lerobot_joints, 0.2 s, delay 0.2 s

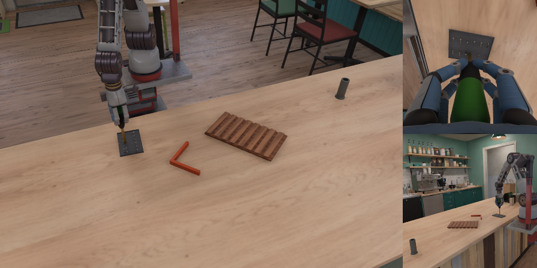R joints 26 21 120 -2 39 -30, 711 -208 136, 0 -2 -100, 100 8 0, 8, tips 20 -11 145, 18 13 146, -18 13 145, -18 -12 146. Torso joints 355. Base. Camera 1757 -284 928, -70 28 -66, 38 93 0
{"j1.pos": 26.3, "j2.pos": 21.3, "j3.pos": 119.9, "j4.pos": -1.7, "j5.pos": 38.7, "j6.pos": -29.7, "grip.pos": 6, "thumb_x.pos": 20.1, "thumb_y.pos": -10.8, "thumb_z.pos": 145.3, "index_x.pos": 18.4, "index_y.pos": 13.2, "index_z.pos": 145.8, "middle_x.pos": -18.4, "middle_y.pos": 12.9, "middle_z.pos": 145.0, "ring_x.pos": -18.4, "ring_y.pos": -12.1, "ring_z.pos": 145.8, "t1.pos": 355.0, "forward.pos": 0.0, "left.pos": 0.0, "turn_left.pos": 0.0}

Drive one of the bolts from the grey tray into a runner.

{"j1.pos": 26.2, "j2.pos": 20.7, "j3.pos": 119.6, "j4.pos": -1.7, "j5.pos": 39.6, "j6.pos": -29.8, "grip.pos": 0, "thumb_x.pos": 18.5, "thumb_y.pos": 2.7, "thumb_z.pos": 138.8, "index_x.pos": 18.4, "index_y.pos": -10.0, "index_z.pos": 135.3, "middle_x.pos": -18.4, "middle_y.pos": -6.3, "middle_z.pos": 135.5, "ring_x.pos": -18.4, "ring_y.pos": 9.5, "ring_z.pos": 135.1, "t1.pos": 355.0, "forward.pos": 0.0, "left.pos": 0.0, "turn_left.pos": 0.0}
